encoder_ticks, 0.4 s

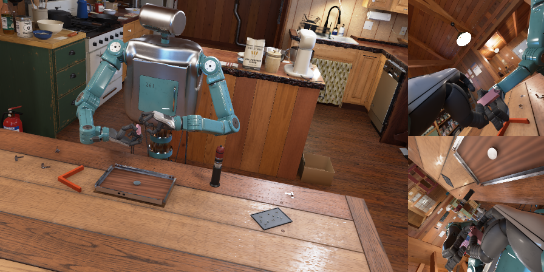R joints 44 19 -44 67 129 -81 93, 447 13 236, -21 76 61, -29 55 -78, 7, tips 17 31 107, 18 61 108, 6 45 63. L joints 23 29 -26 112 96 -41 -48, 445 22 247, 20 -76 -62, -29 56 -78, 22, tips 17 -21 106, 17 -73 108, 6 -43 74. Torso joints 320. Base. Camera 1773 418 911, -89 -9 -44, -15 98 12
2545,2260,1551,2816,3513,1125,3107,7,17,31,107,18,61,108,6,45,63,2306,2376,1753,3327,3140,1581,1502,22,17,-21,106,17,-73,108,6,-43,74,320,0,0,2048

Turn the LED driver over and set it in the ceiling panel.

2545,2260,1551,2815,3513,1125,3107,0,18,35,104,19,55,105,6,45,63,2306,2350,1733,3308,3149,1570,1471,13,17,-28,105,18,-66,105,6,-43,71,320,0,0,2048
